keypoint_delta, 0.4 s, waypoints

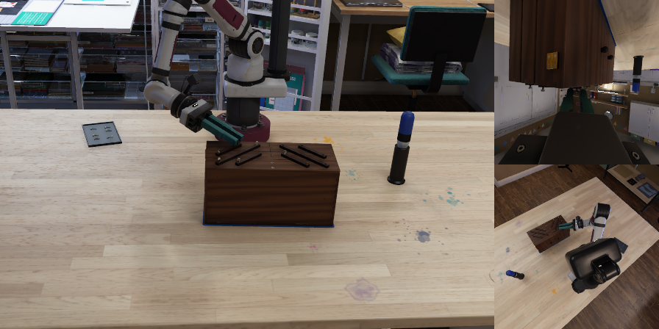R 0 635 1297, 82 28 -50, 53 -4 85, 13. Camera 808, 2 48 88, 100 -4 0

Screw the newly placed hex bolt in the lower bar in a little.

R497484489508509515505514527
